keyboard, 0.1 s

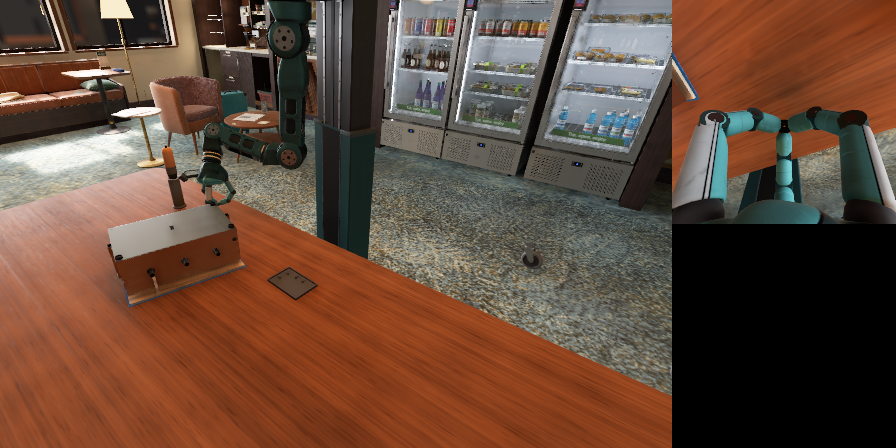R -406 574 1118, 0 100 -2, 10 2 100, 11, tips 0 -13 135, 12 7 135, -12 7 135. Base. Camera 616, 0 50 87, 100 -1 0

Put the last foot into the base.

> a13 r9 s15 q1 x11 index 0 0 1
